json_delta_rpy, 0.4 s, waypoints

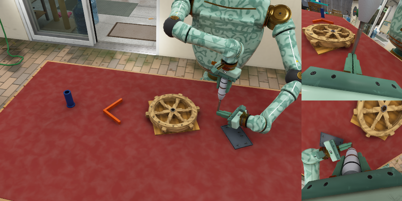R 446 82 216, 1 1 -100, -34 -94 -1, 37. L 450 94 56, -30 -92 -27, -95 31 1, 2. Base. Camera 1419 131 985, -67 -29 -68, -39 92 -1

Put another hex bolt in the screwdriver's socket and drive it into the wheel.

{"right": {"position": {"x": 0.0, "y": -0.1, "z": 0.0}, "rotation": {"roll": -0.1, "pitch": 0.0, "yaw": 0.1}, "grip": 0.25}, "left": {"position": {"x": -0.4, "y": -0.1, "z": -1.3}, "rotation": {"roll": 0.1, "pitch": 0.0, "yaw": 0.0}, "grip": 0.15}}
